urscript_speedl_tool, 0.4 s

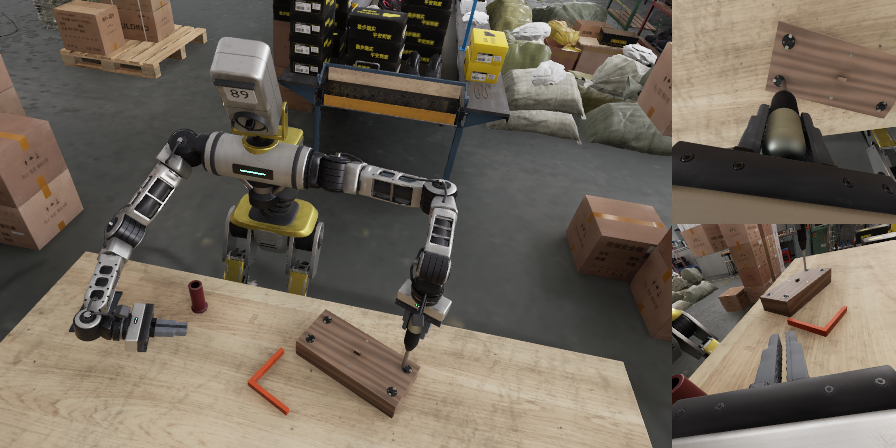R -320 932 660, 97 21 14, 15 0 -99, 7. L 247 848 629, 0 100 0, -83 0 56, 36. Base. Camera 1077, 5 65 76, 100 -7 0

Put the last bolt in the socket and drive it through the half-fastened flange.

speedl(in_tool([0.000, 0.000, 0.000, 0.00, 0.00, 0.00]), a=5) # right
rq_move(235) # right
speedl(in_tool([0.001, 0.000, 0.005, 0.00, 0.00, 0.00]), a=5) # left
rq_move(196) # left
set_base([0.000, 0.000, 0.000])
